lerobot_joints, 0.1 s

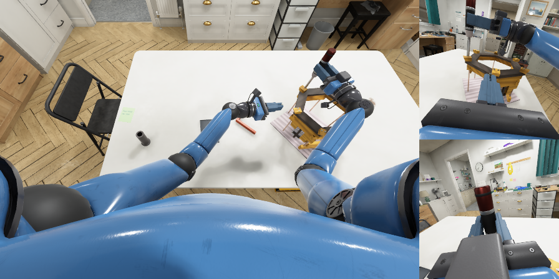R joints 41 24 83 82 -62 -71, 663 -459 333, 93 36 2, 36 -93 -1, 30. L joints -35 29 59 84 -44 93, 548 -305 218, 18 -98 -9, -98 -18 0, 2. Torso joints 681. Base. Head 0 64. Camera 90 1 826, 44 0 -90, 0 -100 0
{"right_j1.pos": 40.6, "right_j2.pos": 24.1, "right_j3.pos": 82.9, "right_j4.pos": 82.5, "right_j5.pos": -62.4, "right_j6.pos": -71.0, "right_grip.pos": 31, "left_j1.pos": -35.3, "left_j2.pos": 29.1, "left_j3.pos": 59.1, "left_j4.pos": 84.2, "left_j5.pos": -44.2, "left_j6.pos": 92.9, "left_grip.pos": 2, "t1.pos": 681.2, "forward.pos": 0.0, "left.pos": 0.0, "turn_left.pos": 0.0, "pan.pos": 0.1, "tilt.pos": 64.1}

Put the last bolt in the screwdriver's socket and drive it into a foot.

{"right_j1.pos": 40.5, "right_j2.pos": 24.1, "right_j3.pos": 82.3, "right_j4.pos": 82.2, "right_j5.pos": -62.2, "right_j6.pos": -71.6, "right_grip.pos": 0, "left_j1.pos": -35.3, "left_j2.pos": 29.4, "left_j3.pos": 58.5, "left_j4.pos": 84.4, "left_j5.pos": -44.1, "left_j6.pos": 92.6, "left_grip.pos": 0, "t1.pos": 680.9, "forward.pos": 0.0, "left.pos": 0.1, "turn_left.pos": 0.0, "pan.pos": 0.2, "tilt.pos": 64.1}
